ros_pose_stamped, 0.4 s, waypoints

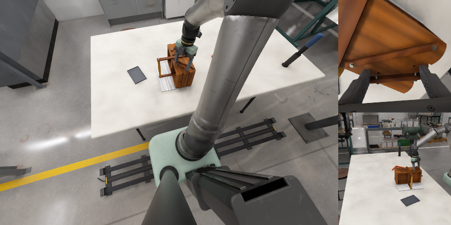R 475 -86 173, -11 16 -98, -84 -55 0, 77. Base. Camera -10 134 669, 39 -11 -91, -28 -96 0
pose: {position: {x: 0.4752, y: -0.0856, z: 0.1729}, orientation: {x: -0.875, y: 0.474, z: 0.084, w: 0.044}}
gripper: {position: 0.0766}
base: {forward: 0.0000, left: 0.0000, turn_left: 0.000}

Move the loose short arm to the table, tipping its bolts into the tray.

pose: {position: {x: 0.4755, y: -0.0868, z: 0.1852}, orientation: {x: -0.861, y: 0.466, z: 0.181, w: 0.095}}
gripper: {position: 0.0668}
